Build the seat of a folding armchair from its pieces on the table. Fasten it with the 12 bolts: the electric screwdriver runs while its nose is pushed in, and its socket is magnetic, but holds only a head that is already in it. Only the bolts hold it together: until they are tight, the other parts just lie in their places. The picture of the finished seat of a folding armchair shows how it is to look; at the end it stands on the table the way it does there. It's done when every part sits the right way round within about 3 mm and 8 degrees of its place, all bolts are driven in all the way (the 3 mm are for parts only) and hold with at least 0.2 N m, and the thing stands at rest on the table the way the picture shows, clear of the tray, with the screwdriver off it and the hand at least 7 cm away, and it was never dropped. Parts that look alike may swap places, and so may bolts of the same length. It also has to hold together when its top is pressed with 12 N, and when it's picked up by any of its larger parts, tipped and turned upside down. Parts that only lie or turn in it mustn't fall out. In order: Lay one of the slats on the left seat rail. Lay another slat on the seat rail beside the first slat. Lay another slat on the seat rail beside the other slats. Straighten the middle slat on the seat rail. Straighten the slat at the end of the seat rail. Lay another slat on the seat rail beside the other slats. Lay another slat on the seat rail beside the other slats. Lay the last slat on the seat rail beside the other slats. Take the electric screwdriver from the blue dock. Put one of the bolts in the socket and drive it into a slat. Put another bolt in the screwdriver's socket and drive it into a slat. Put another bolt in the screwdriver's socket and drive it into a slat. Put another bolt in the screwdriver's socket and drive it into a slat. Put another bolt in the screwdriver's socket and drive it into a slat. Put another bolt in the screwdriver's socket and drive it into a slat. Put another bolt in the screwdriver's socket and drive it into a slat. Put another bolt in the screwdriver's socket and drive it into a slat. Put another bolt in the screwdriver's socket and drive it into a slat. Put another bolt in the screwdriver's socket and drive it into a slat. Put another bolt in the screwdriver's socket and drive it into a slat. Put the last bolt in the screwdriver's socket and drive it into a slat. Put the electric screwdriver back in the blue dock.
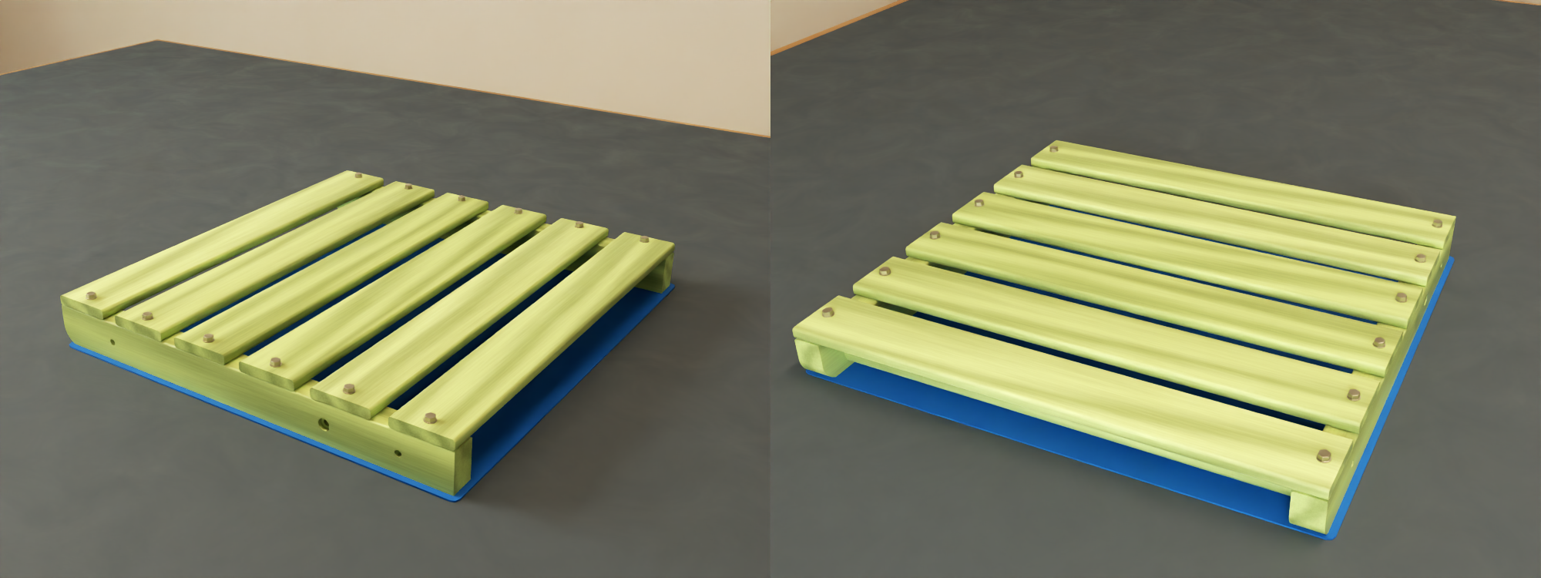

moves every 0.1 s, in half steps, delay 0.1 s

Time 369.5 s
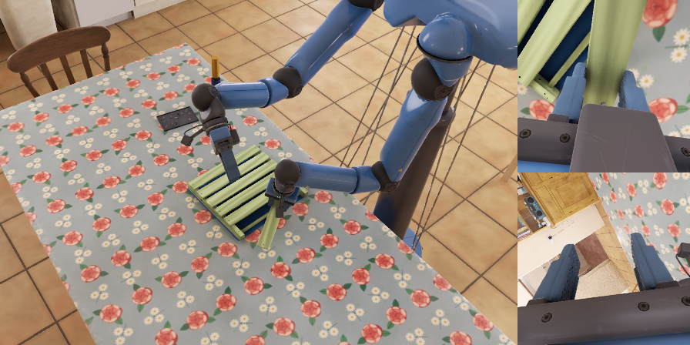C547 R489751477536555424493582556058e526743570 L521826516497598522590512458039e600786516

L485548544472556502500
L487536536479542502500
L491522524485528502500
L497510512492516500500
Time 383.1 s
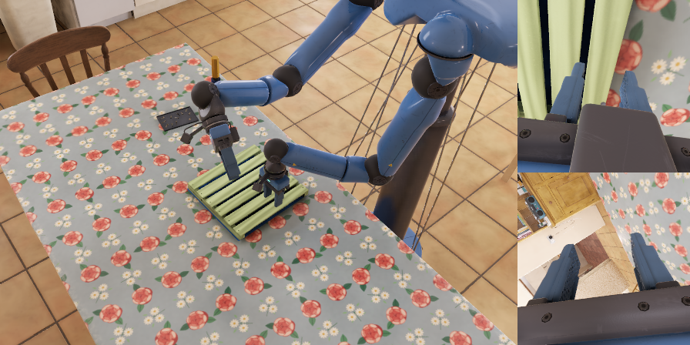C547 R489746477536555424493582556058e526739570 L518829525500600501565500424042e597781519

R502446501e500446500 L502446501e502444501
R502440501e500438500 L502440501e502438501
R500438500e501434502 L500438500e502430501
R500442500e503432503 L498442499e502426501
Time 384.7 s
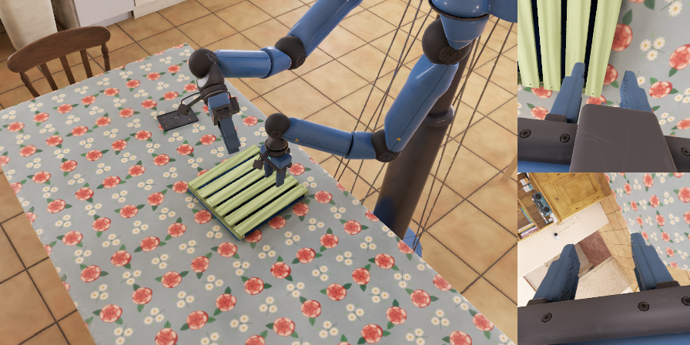C547 R489723477536555424493582557058e525716571 L518806526500600501565500424042e596758519

B510474489
L493500508498500499500 B515463484
B519454480
B521447477
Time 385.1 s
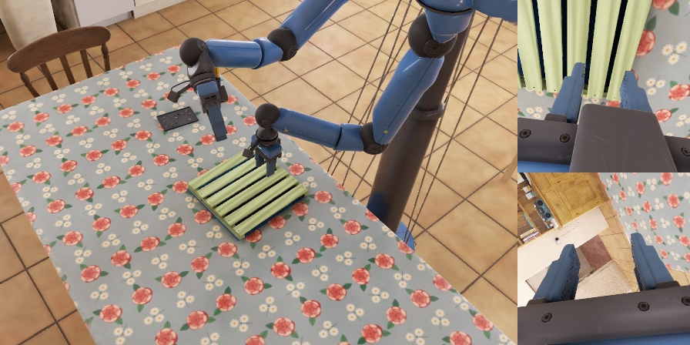C547 R475723495532555423496582557058e515716588 L506806543500600501562501421042e584758533

B522443475
B522443475
B522445476
B520450478
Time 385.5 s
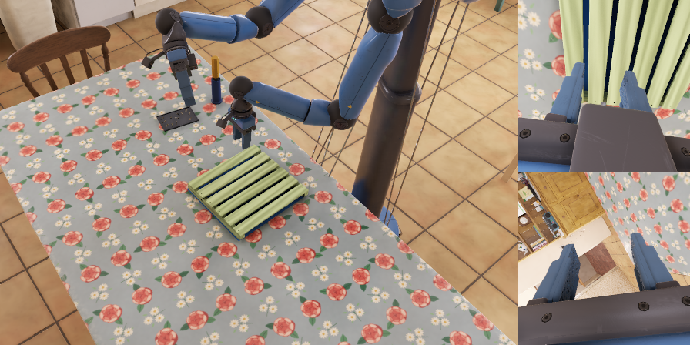C547 R452723530526555420500582557058e501716618 L487806575500600500555500417042e565758558

B517458481
B513467485
B509478489
B504489495
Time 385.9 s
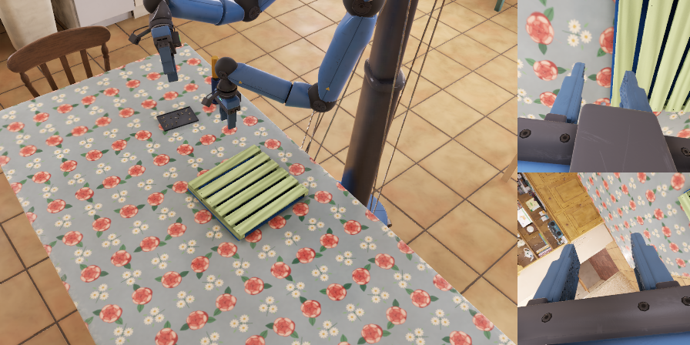C547 R440723552523554419503583556058e493716636 L477806595501600500551499414042e554758573

B503494497
B507489495
B513480490
B519470486
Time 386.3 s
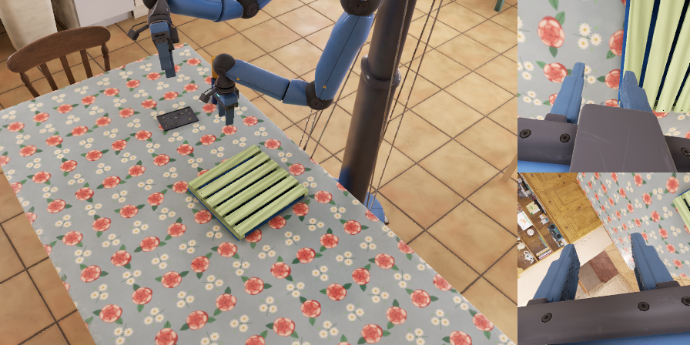C547 R439723554521555420503582557058e491716640 L476805597500600501550501414042e552758576

B524461482
B527455479
B529452477
B530451477
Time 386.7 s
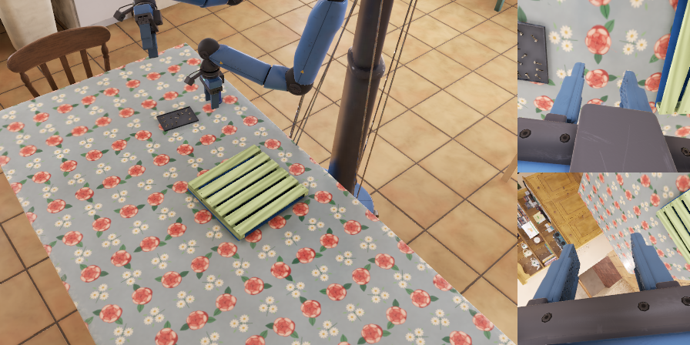C547 R418724586516555418508582556058e477716667 L458806626501600500544500410042e533758599

B529452478
B527455479
B525459480
B521465482
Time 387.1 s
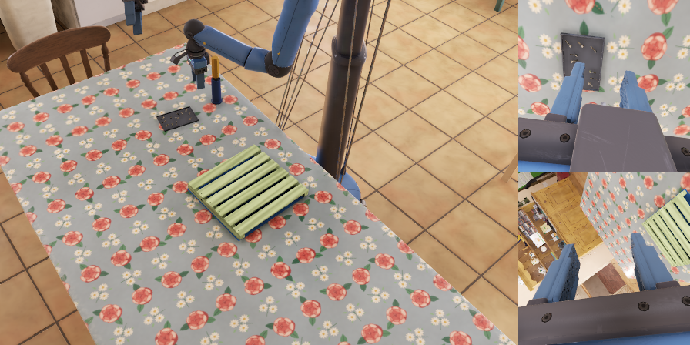C547 R404723612511555417511582556058e469716687 L446806650500600500539500408042e521758617

B517473486
B512481491
B506491496
L505498490
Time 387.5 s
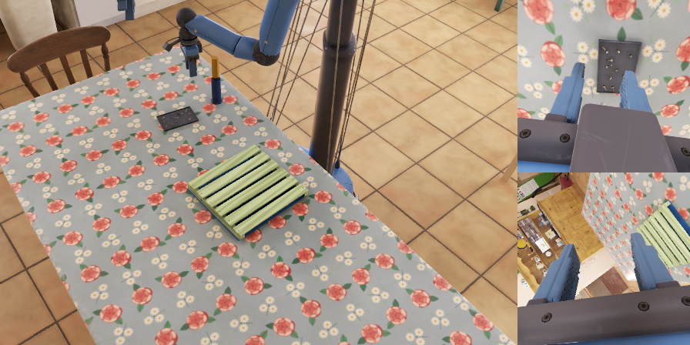C547 R395723631508554416513583555058e462716705 L439806666501600500535499406042e511758632

hold
hold
hold
hold
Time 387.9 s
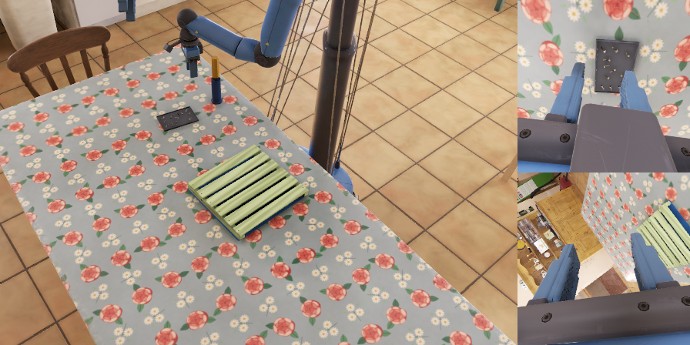C547 R396723627508555417513582556058e462716704 L440806664500600501536500407042e511758631

hold
hold
hold
hold
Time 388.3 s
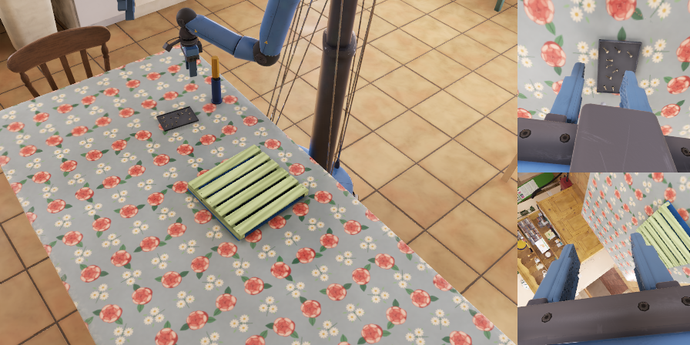C547 R396723629508555417513582555058e462716704 L439806665500600500535500406042e511758632

hold
hold
hold
L502498504500494500500
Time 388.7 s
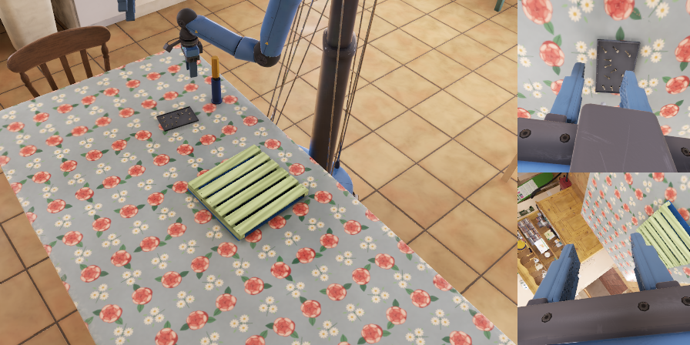C547 R396723628508555417513582555058e462716704 L440806664500600500535500407042e511758631

L512494503502480500500
L522490505502462500538
L531486508504446500500
L535482510504436500500
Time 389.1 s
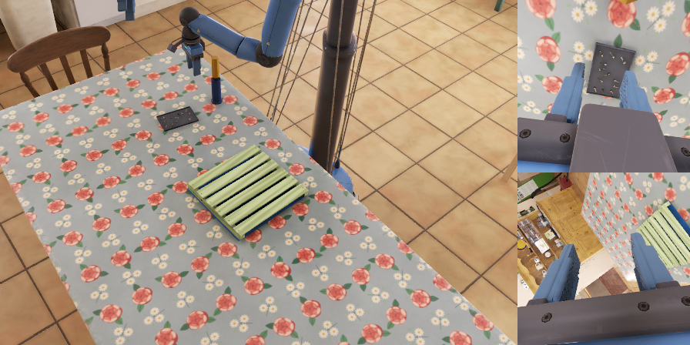C547 R396723629508555417513582555058e462716704 L444804666500600502559502419051e515758630

L537482510504432500500
L535480512504432500500
L535482512504432500500
L535482512504432500500
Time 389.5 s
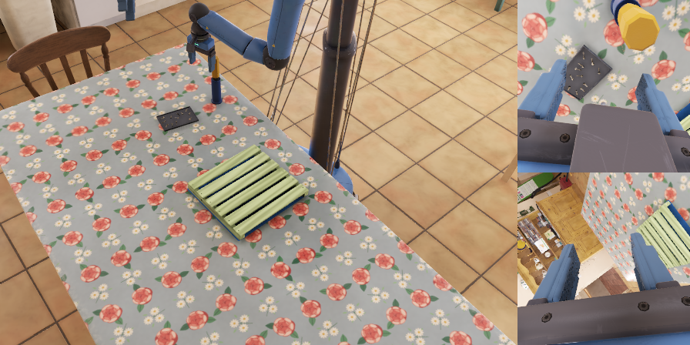C547 R396723629508555417513582555058e462716704 L451800668498600505589504454080e519759628

L537482512504430500500
L537480510506430500500
L535480510506432500500
L535482510504432500500
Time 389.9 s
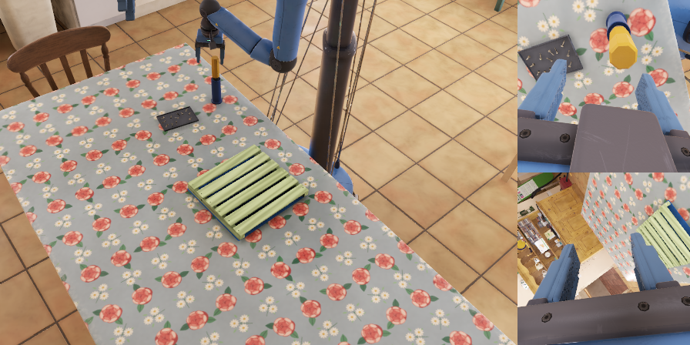C547 R396723629508555417513582555058e462716704 L460795671495600507599505512080e527760625

L535482510504434500500
L531484508504442500500
L522488507504458498500
L512494503502474498500
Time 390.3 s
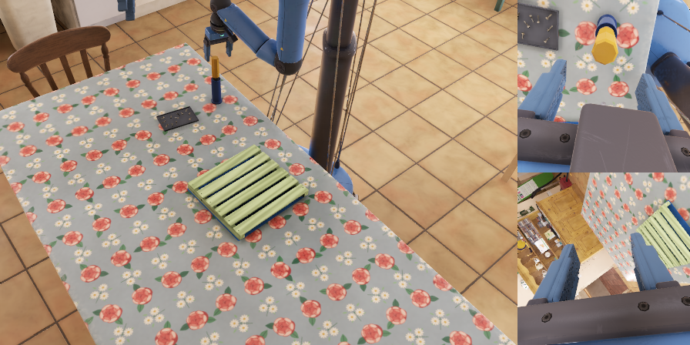C547 R396723629508555417513582555058e462716704 L466792672492599507585503552080e530760622

L504496502
L502498500500498500500
L500500500
hold
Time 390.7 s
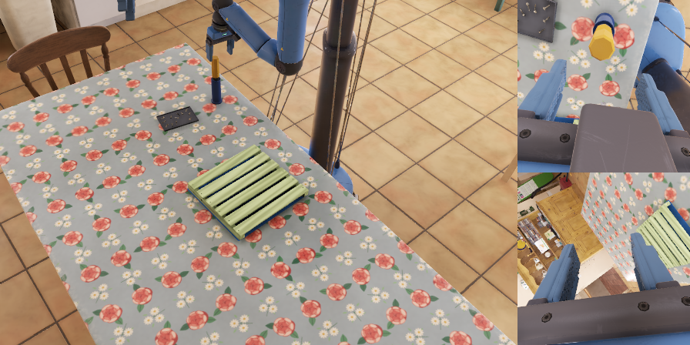C547 R396723629508555417513582555058e462716704 L467792673492599506583503556080e530759622

hold
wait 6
L500502502500502500500
L496516504498514498500
L490532507494526494500
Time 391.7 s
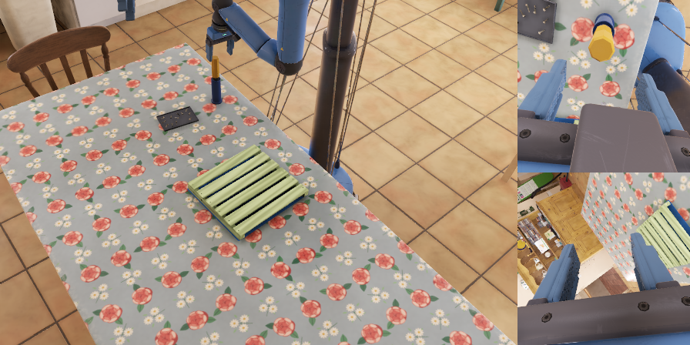C547 R396723629508555417513582555058e462716704 L467793673493600506585503552080e530760622

L487544511492534492500
L487552513492538492476
L487554513494532494500
L489554511496520496500
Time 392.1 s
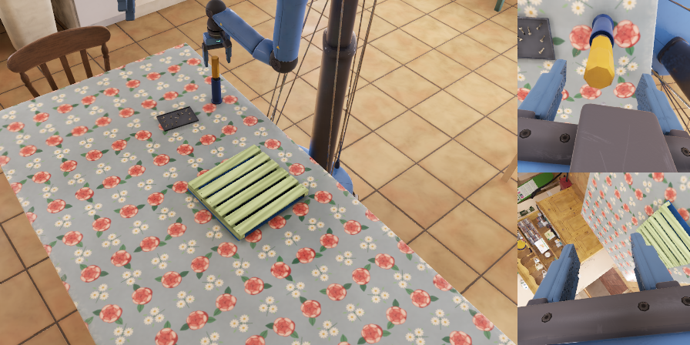C547 R396723629508555417513582555058e462716704 L464803675499600501595501531078e526760625

L490552509498510498500
L494546506500504500500
L496534504
L498522502500500502460
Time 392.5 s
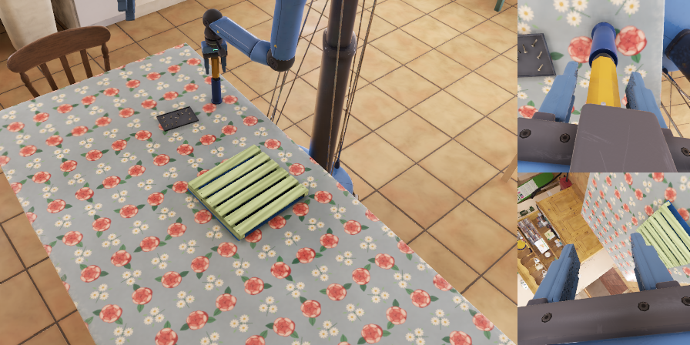C547 R396723629508555417513582555058e462716704 L462814677500600500597500524056e524759627

L498510500500500502460
L500502500500500500460
L500498500500500500471
hold
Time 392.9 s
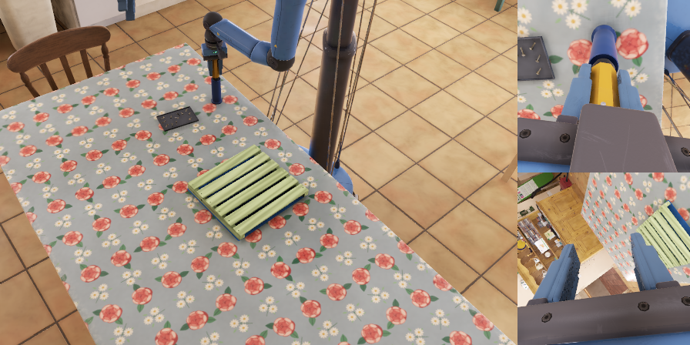C547 R396723629508555417513582555058e462716704 L462816677500600500597500524029e524759627

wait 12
L498486500
L498466500
L500450500
L504438498
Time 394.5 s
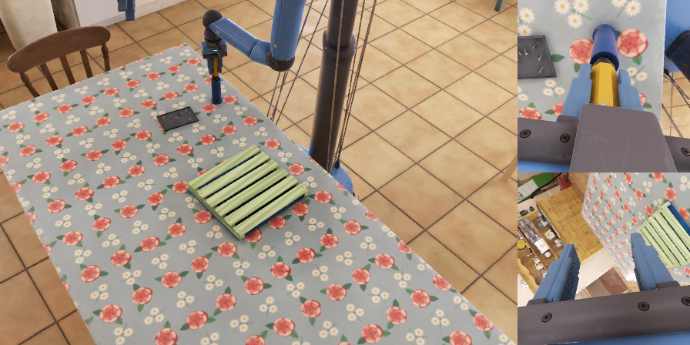C547 R396723629508555417513582555058e462716704 L461811677500600500597500524029e523759627

L508434496504500504500
L513434491509500512500
L517436487511500513500
L519438487511500513500
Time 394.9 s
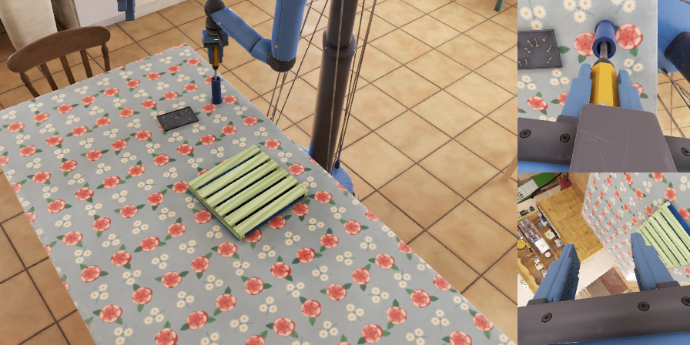C547 R396723629508555417513582555058e462716704 L463797676494600505597505524029e527760624

L513450489509500512500
L508466494506500508500
L498476500
L488482505
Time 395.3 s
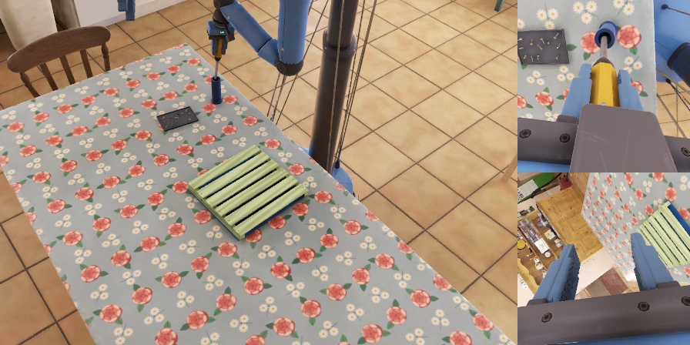C547 R396723628508555417513582555058e462716704 L466787674487599511596510524029e531759621

L474486506500500500500
L460490506
L458492508
L464492508
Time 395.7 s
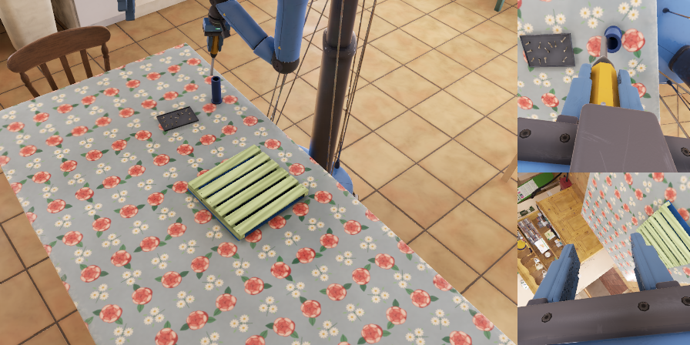C547 R396723629508555417513582555058e462716704 L459785675487599511596510524029e524759626

L476494507500500502500
hold
hold
hold
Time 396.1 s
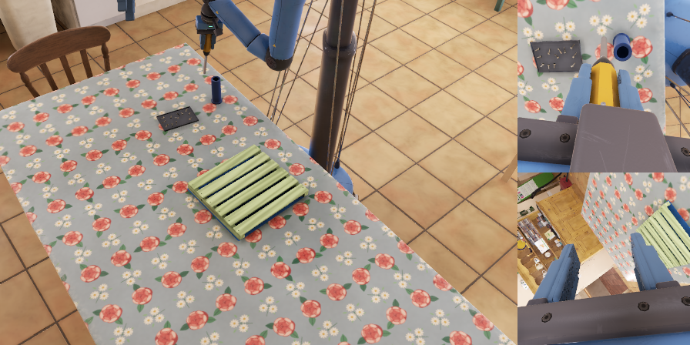C547 R396723629508555417513582555058e462716704 L455784676486598511596511524029e522759628

hold
hold
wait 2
B500500501
B499504510
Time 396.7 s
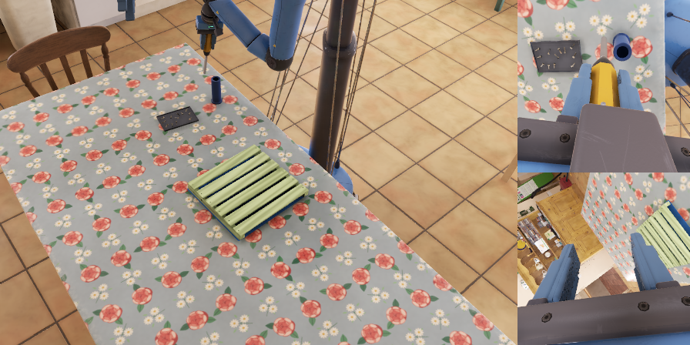C547 R396723629508555417513582555058e462716704 L455784676486598511596511524029e522759628

B497510526
B495517542
B493522555
B491525563
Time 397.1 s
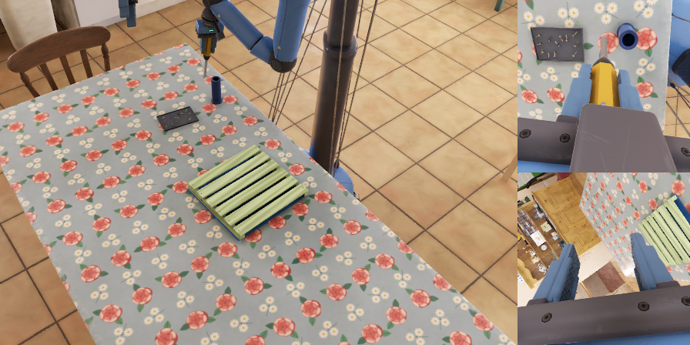C547 R402723610516554417508583556058e461716687 L456785663485599509594511533029e530759618

B491525565
B492524562
B493521554
B494516542
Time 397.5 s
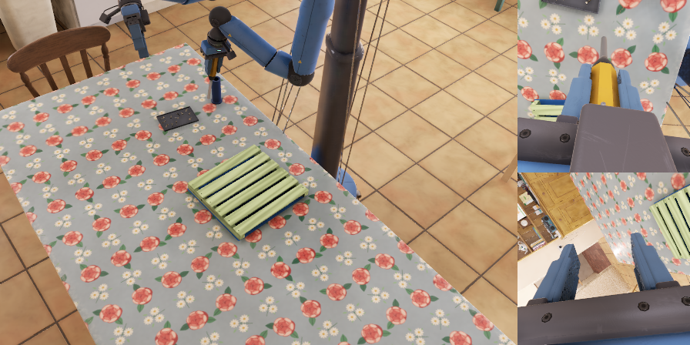C547 R422724569531555423496582557058e464716659 L465784632484598507585511551029e545759604

B497509526
B499504512
B500505513
B501511527
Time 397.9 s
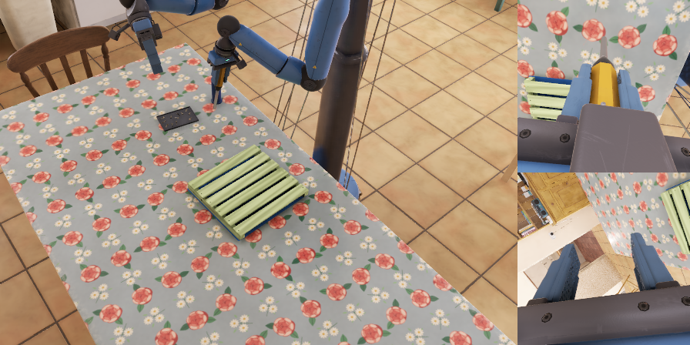C547 R431723557536555425492582557058e466716652 L469784623483598506582511557029e549759601

B502518543
B501524556
B500527563
B500527565
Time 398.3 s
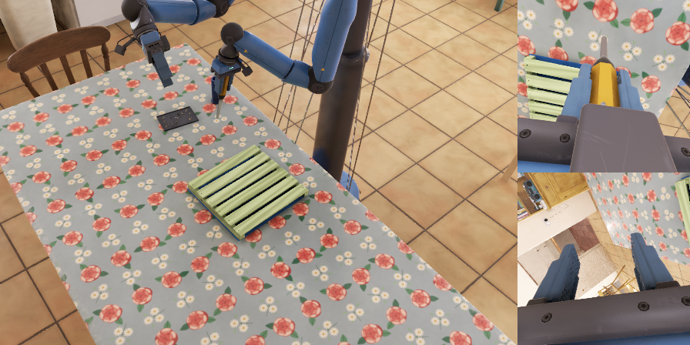C547 R447723533547554431485583554058e471716626 L476785603483599503573511568029e561759591

B501525561
B501521552
B500515538
B500509522
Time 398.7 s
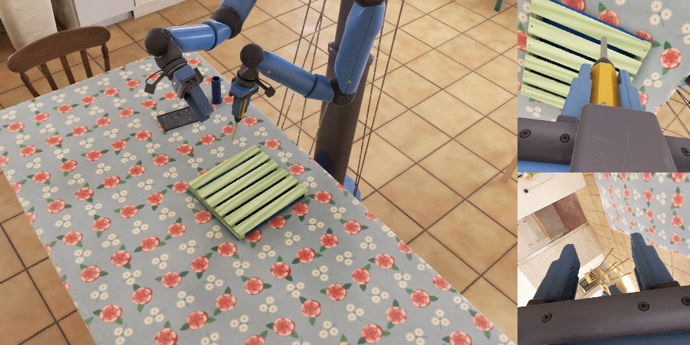C547 R473724505557555440476582552058e478716607 L490785580482598501561510579029e572759584

hold
hold
hold
hold
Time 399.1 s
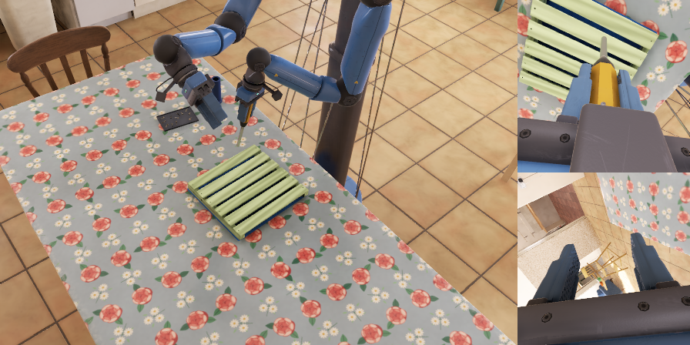C547 R479723501560555442474582551058e480716602 L493784576482598499558511581029e576759582

hold
hold
hold
hold
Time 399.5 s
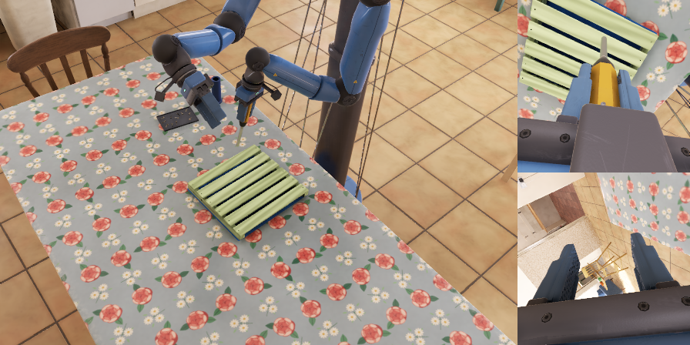C547 R479723501560555441474582551058e480716602 L493784576482598499558511581029e576759582

hold
hold
hold
hold
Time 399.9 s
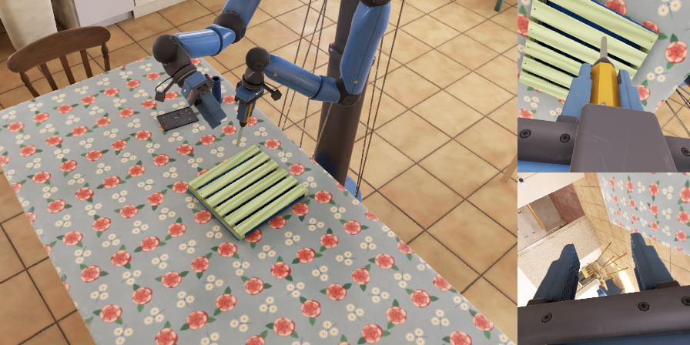C547 R478723501560555441474582551058e480716602 L493784576482598499558511581029e576759582

hold
hold
hold
hold
